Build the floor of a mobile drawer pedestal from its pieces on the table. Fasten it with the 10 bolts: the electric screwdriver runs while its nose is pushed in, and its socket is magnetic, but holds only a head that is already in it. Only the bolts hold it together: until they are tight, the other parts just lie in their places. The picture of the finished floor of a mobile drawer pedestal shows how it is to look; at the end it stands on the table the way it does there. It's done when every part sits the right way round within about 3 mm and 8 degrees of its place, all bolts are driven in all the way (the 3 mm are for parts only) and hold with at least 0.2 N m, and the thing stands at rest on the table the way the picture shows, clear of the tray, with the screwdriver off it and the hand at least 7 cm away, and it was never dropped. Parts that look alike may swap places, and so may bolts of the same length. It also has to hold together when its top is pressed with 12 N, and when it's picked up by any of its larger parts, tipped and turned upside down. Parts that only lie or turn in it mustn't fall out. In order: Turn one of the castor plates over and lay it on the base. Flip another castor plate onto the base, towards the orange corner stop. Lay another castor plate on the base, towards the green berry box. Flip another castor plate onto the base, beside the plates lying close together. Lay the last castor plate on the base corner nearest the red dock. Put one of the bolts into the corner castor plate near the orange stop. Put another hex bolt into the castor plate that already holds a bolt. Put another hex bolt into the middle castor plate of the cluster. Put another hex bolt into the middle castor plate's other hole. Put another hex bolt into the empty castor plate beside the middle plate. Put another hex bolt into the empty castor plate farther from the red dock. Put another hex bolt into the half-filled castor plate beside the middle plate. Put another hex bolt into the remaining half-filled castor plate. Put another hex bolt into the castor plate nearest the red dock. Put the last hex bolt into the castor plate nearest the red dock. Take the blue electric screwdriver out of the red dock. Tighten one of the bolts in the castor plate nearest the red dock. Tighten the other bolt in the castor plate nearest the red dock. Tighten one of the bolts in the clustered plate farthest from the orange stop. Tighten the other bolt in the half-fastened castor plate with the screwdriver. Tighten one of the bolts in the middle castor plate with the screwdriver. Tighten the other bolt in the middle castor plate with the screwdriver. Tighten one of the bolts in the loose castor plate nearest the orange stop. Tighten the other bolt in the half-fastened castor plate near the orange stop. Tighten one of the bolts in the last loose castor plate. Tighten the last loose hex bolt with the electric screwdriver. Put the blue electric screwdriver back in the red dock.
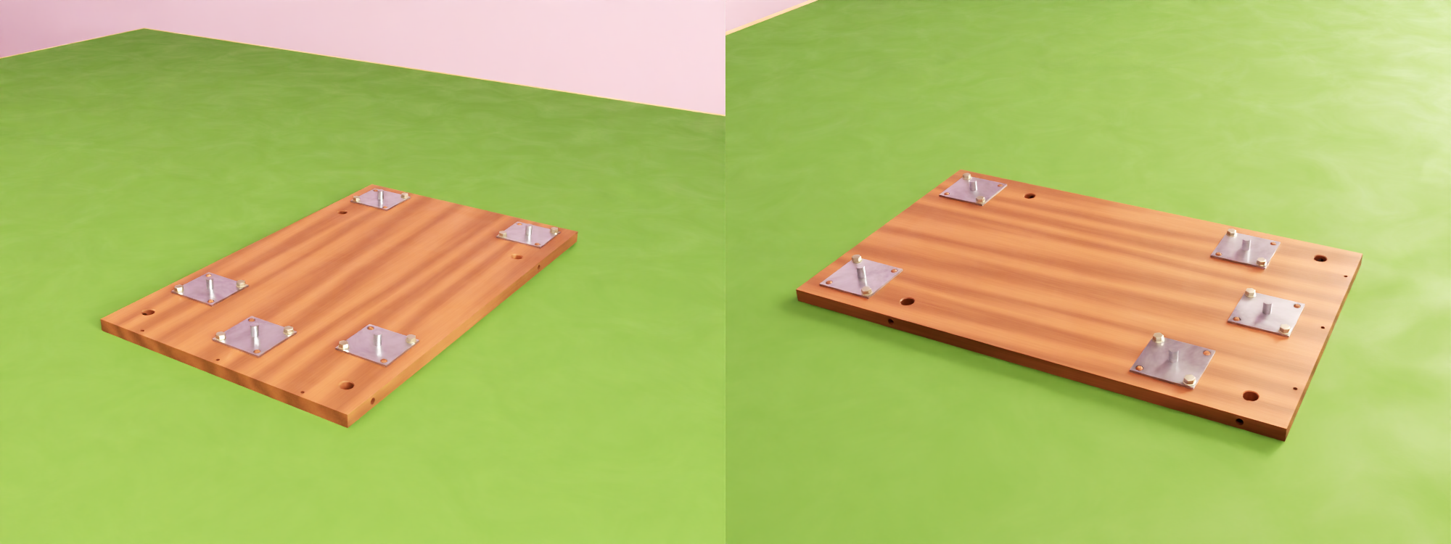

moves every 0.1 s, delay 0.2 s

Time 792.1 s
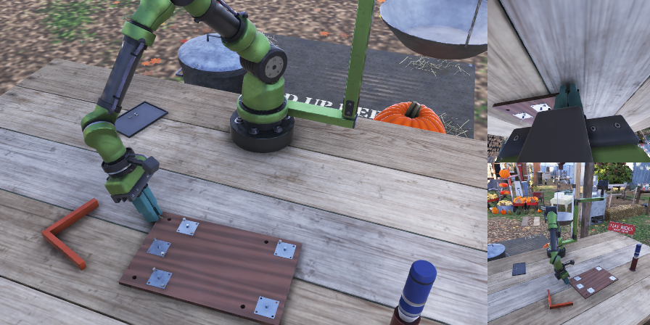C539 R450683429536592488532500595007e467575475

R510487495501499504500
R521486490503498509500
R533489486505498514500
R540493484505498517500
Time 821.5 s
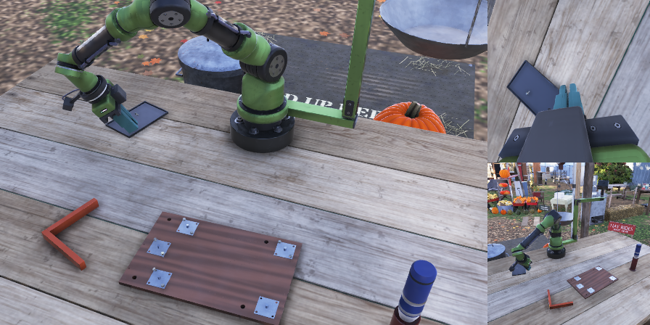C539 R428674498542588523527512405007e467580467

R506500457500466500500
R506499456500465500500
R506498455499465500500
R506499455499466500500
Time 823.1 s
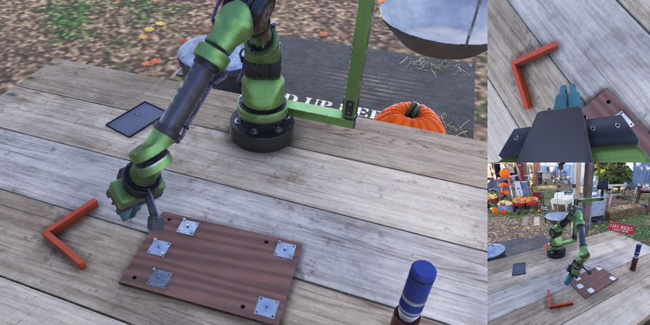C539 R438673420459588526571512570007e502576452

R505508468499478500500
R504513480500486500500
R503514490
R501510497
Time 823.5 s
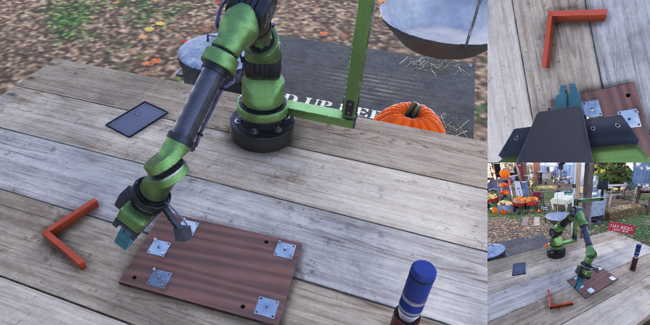C539 R440674402452588506535512593007e503578450

R500505501499500500500
R500502501
hold
hold
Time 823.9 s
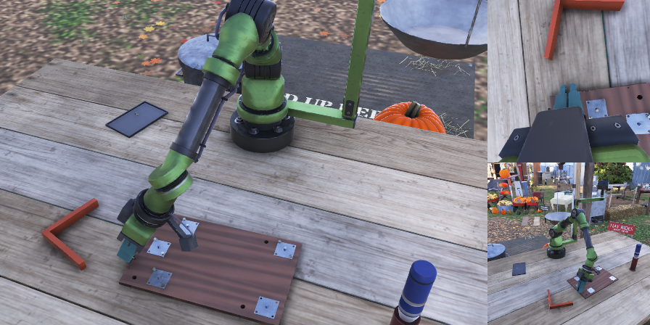C539 R441679399452588504530512595007e502580448

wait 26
R500502500500499500500
R499504501
R500505501500499500500
R500505500500499500510
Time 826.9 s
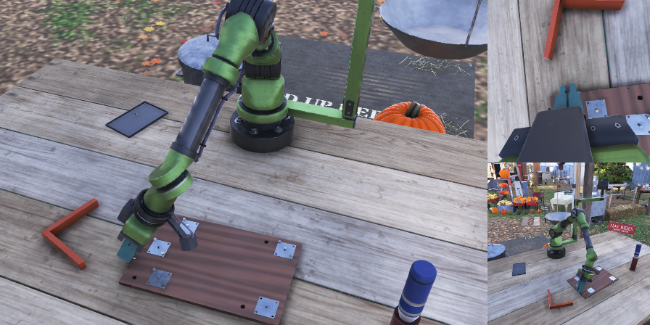C539 R441679399452588503529513595007e502580448

hold
R500501500
hold
hold
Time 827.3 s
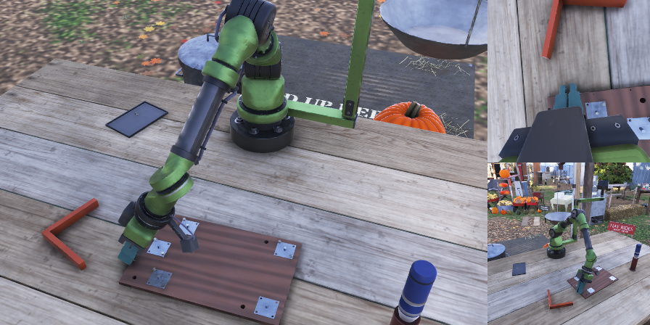C539 R441681399452588502528513595012e502581448

R501500501500500498500
R501498501499500495500
R500498500498501488500
R500500500496501480500
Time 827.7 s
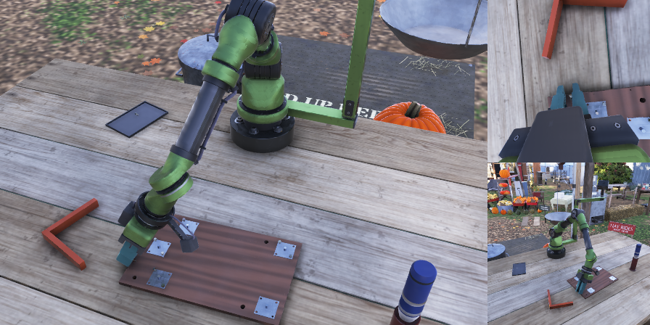C539 R441681400453588503528512595017e502580448

R499503500495500473500
R499503499494499469500
R500504499494499468500
R500503499493498468500e447521517
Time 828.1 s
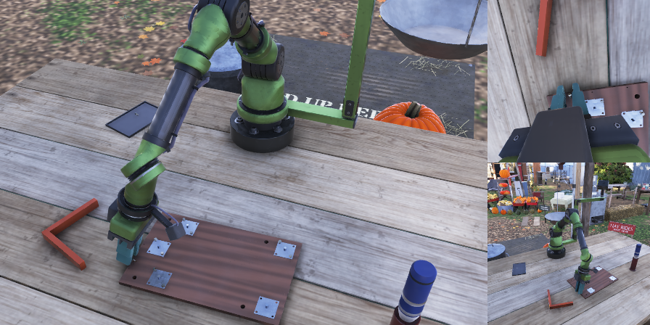C539 R441681400477597499532509594017e488579454

R501503500494498472500
R500502500495498477500
R501502500497499484500
R500501500498499490500
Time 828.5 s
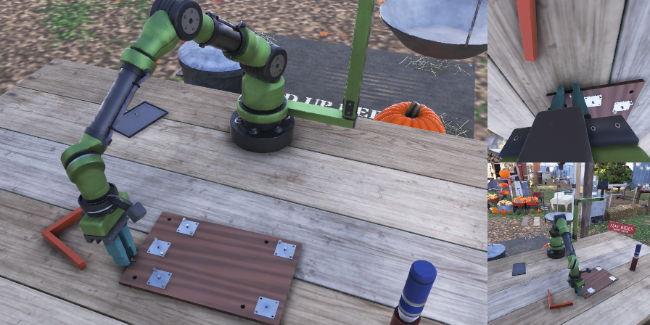C539 R441682400521597490532503595017e467586460

R501500500499499495500
hold
hold
hold
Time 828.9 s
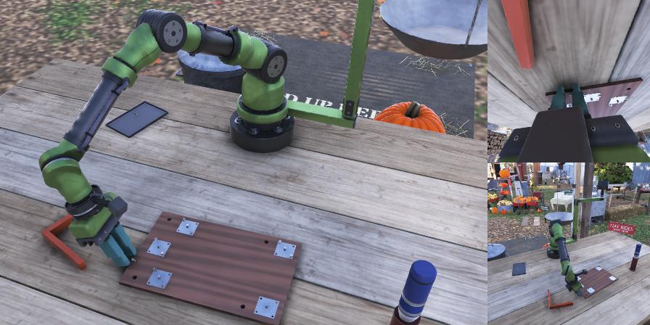C539 R441682400538592487531500595017e461592461

hold
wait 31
R500501500500501499500
R501502499
R502502499499501498500
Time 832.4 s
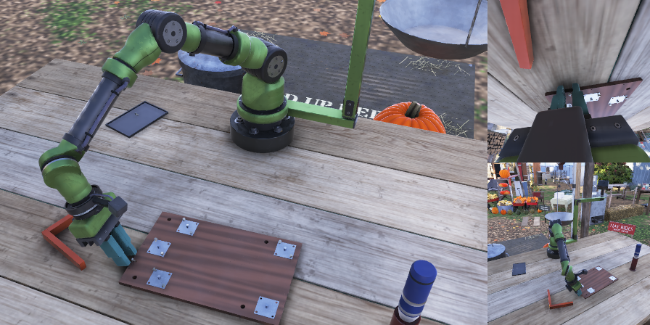C539 R441682400538592487531500595017e461592461

R502502499
hold
R500501500
R500501500
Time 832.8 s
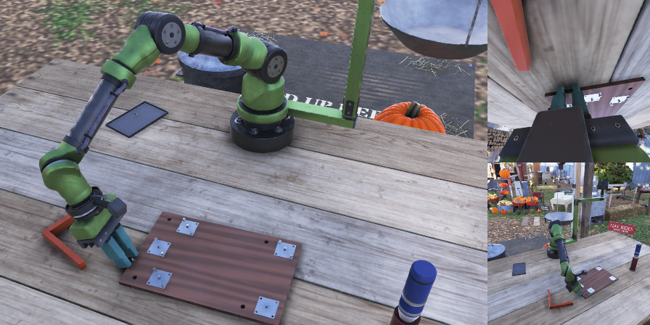C539 R442683399540591486532500595017e460593462

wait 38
R500501500500500499491
hold
hold
hold
hold
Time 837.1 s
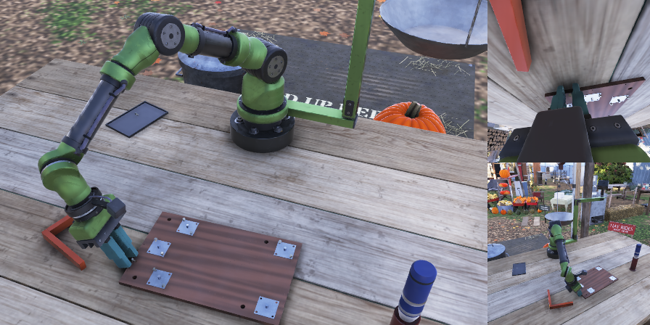C539 R442683399541590486532500595017e460593461

hold
hold
hold
hold
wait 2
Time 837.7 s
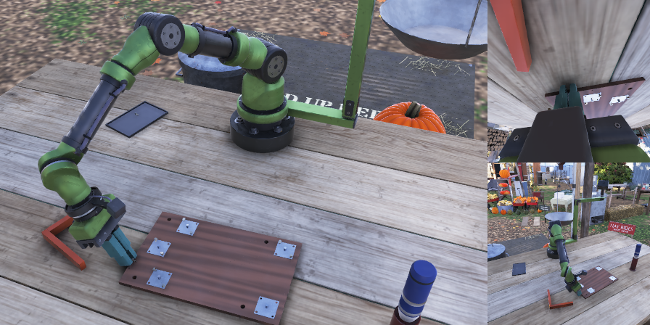C539 R442683399540590486532500595007e460593461

hold
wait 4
R501499500
R501495500
R504490498500499501500
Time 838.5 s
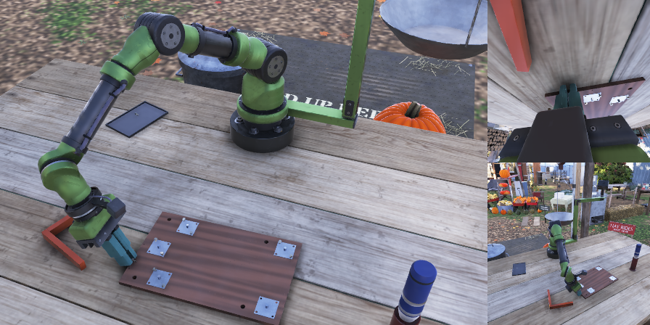C539 R442683399540590486532500595007e460593461

R512486494502498506500
R523487491503496511500
R533491489504494515500
R539495488505494517500
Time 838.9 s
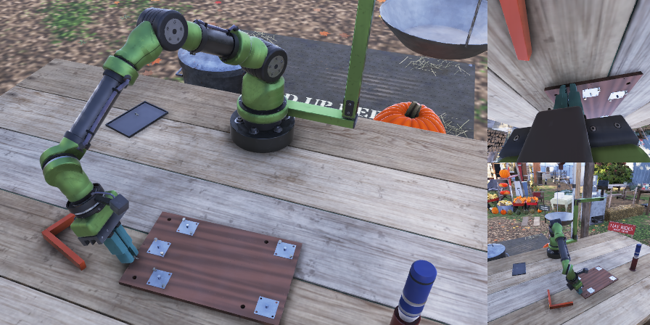C539 R444680398538592488531500595007e463590461

R541497485505493519500
R541498483505493520500
R542498483504493519500
R542499485503493519500
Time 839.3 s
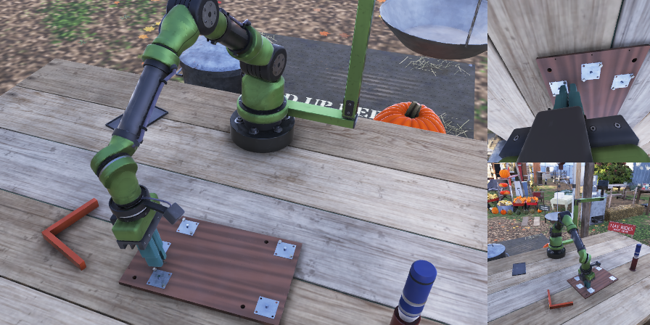C539 R460677393515599496522500598007e479581456

R541498486503493519500e543498489
R540498486502494520500
R539498485501494520500
R540498485501493519500
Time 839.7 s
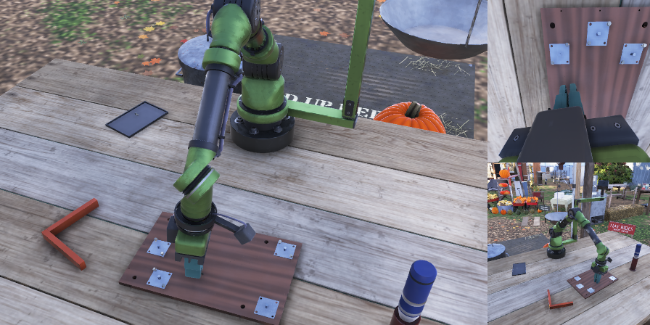C539 R477676386487599502512500599007e499578450

R540498485501493518500
R538499487501494517500
R531501489500496514500
R522504491500497510500
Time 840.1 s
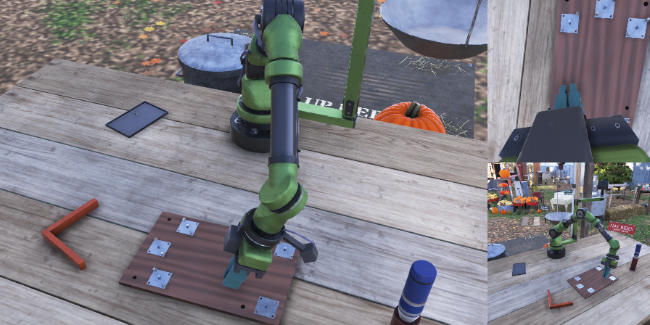C539 R494675380459591500502500600007e518582446

R510507495500498505500
R502508499
R498505500
R499502500
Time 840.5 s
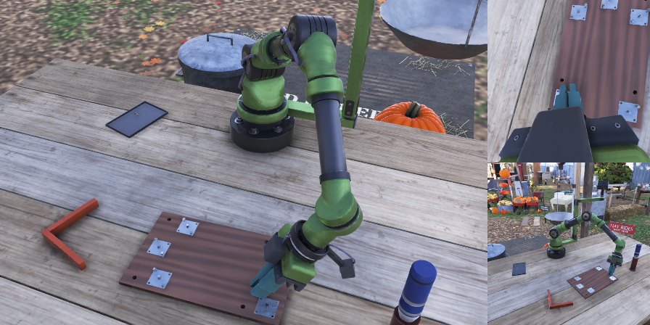C539 R504677376446584498497500600007e529588444

hold
hold
hold
hold
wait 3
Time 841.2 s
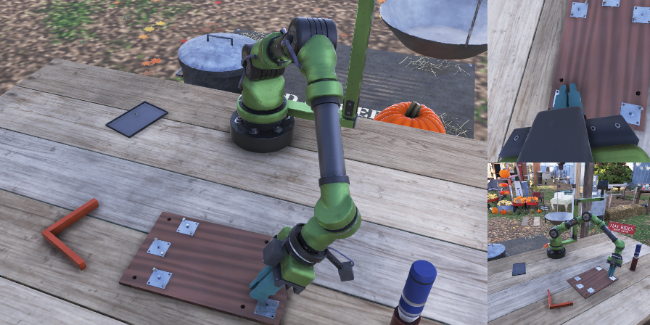C539 R504678376446584498497500600007e529589444

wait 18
R500501500
R499502501
R499502501
R499501500500500501500
R499501499500501502500
R500501500500501502500
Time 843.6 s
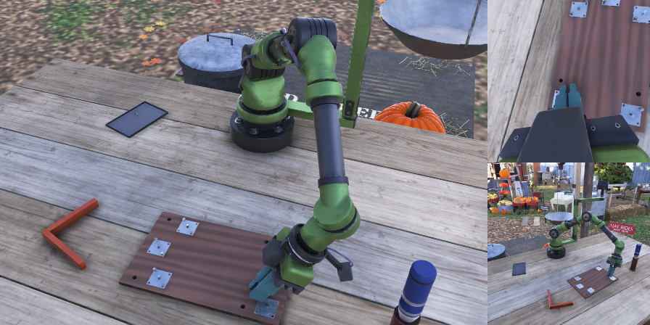C539 R504679377446584498497500600007e529589444

R500501501500501502500
R500501501500501503500
R501501500500501503500
R501501500500501503500
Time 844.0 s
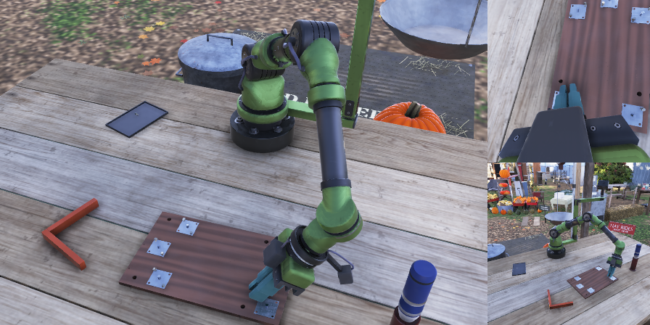C539 R503679377443582499498500600007e530590443

R501501500500501503500
R500501500500501503500
R500501500500501502500
R500501501500501502500
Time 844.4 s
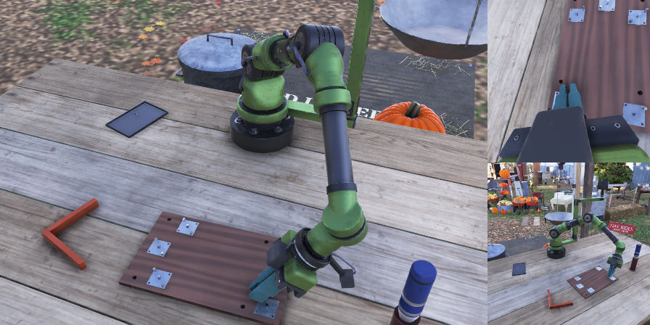C539 R503679377439579500500500600007e532592443

R500500501500501503500
R499500501500501503500
R499500500500502503500
R500500500500502504500
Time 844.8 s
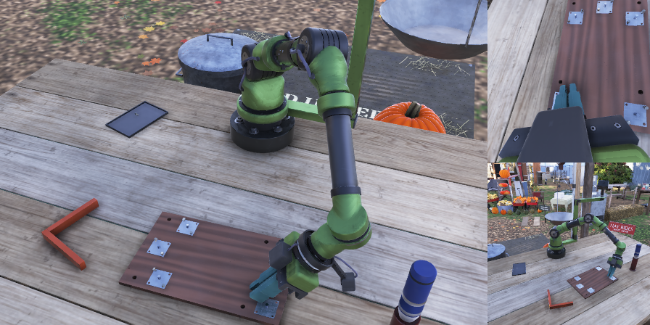C539 R503679377436577500501500600007e534593442

R501501500501502505500
R501501500501502506500
R501501500500502506500
R501500500500502506500
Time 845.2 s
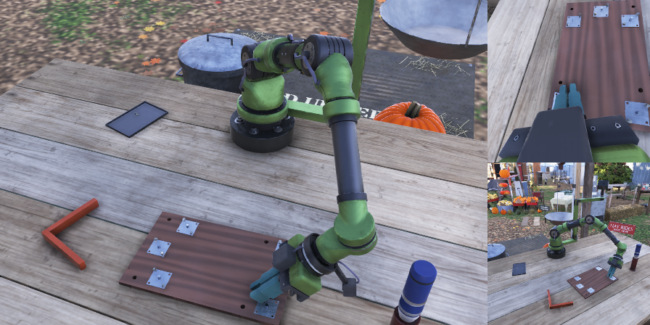C539 R504680377432573503504500600007e536596442

R501500500500503505500
R500501500500504503500
R500501499500504502500
R500502499501503501500
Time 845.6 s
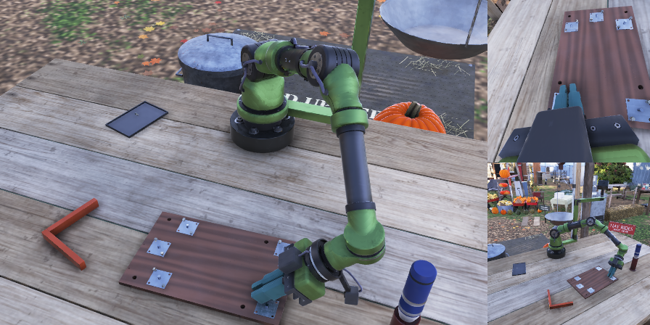C539 R504680377426567506508501600007e539601441

R500502499500503500500
R500502500500503499506
R500502500500503499500
hold
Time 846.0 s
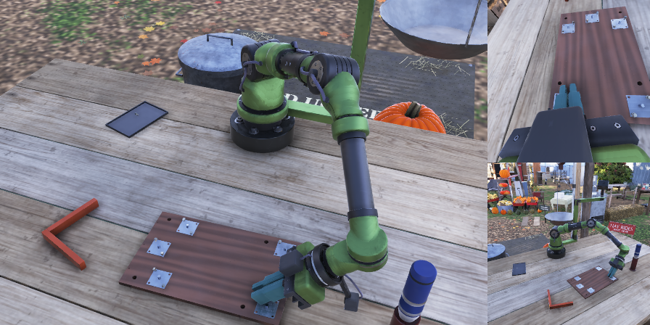C539 R504680377426566510513500599007e539604439

R500502500500500500500
hold
hold
hold
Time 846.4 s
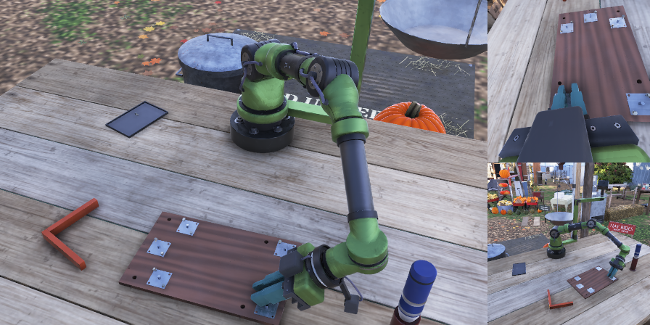C539 R504680377426566511515500599013e539605439

hold
hold
hold
hold
hold
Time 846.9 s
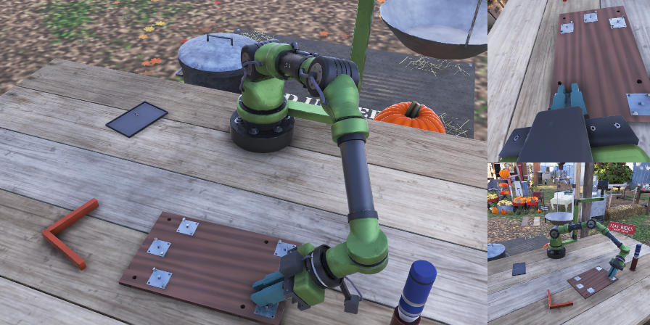C539 R504680377426566511515500599013e539605439

hold
hold
hold
hold
hold
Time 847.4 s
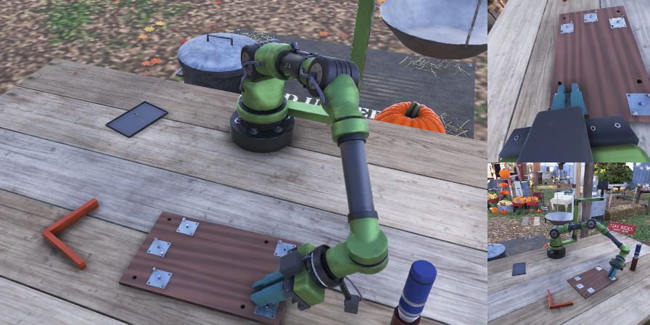C539 R504680377426566511515500599013e539605439

hold
hold
hold
hold
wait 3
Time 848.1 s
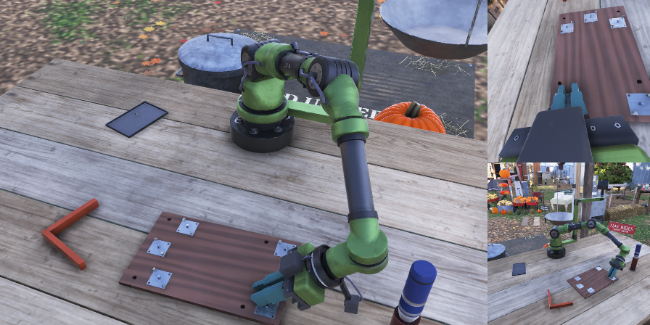C539 R504680377426566511515500599013e539605439

hold
hold
hold
hold
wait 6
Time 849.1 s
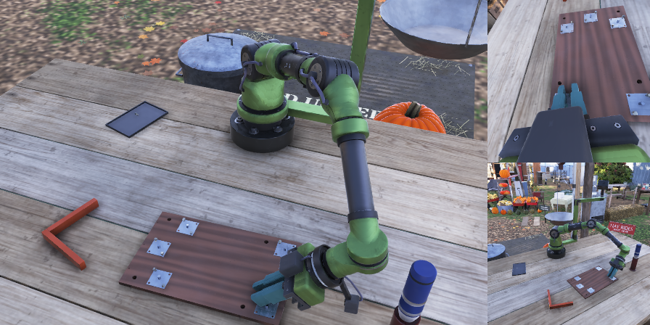C539 R504680377426566511515500599013e539605439

hold
hold
hold
hold
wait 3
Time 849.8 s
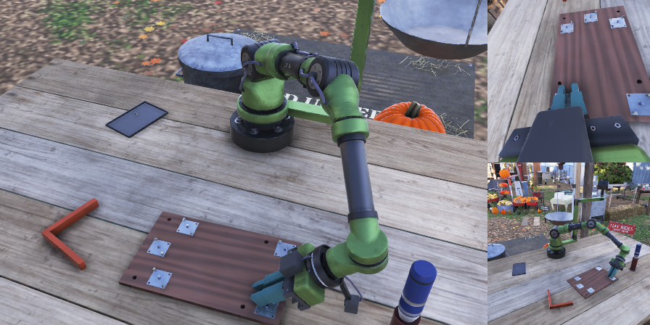C539 R504680377426566511515500599013e539605439

hold
hold
hold
hold
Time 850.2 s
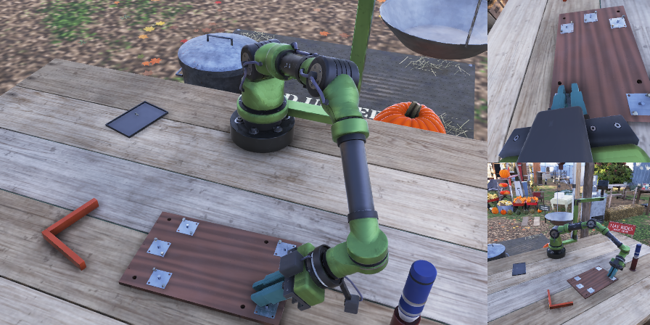C539 R504680377426566511515500599013e539605439

hold
hold
hold
hold
